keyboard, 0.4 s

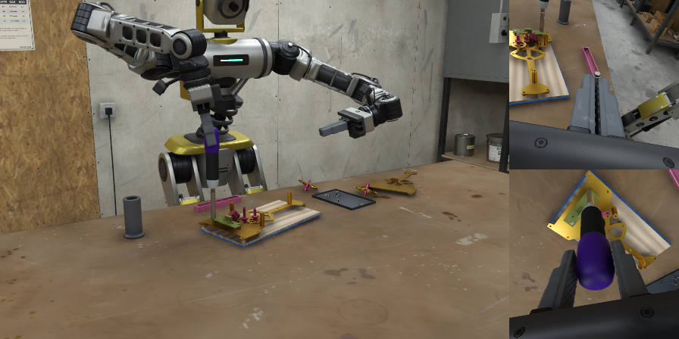R -100 231 1156, 20 98 1, -14 2 99, 34. L 189 265 1413, -92 25 -31, -34 -5 94, 2. Base. Camera 450, 0 25 97, 100 1 0

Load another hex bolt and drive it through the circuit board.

R> x10 L> d17 f28 s6 i21 q8 l8 z2
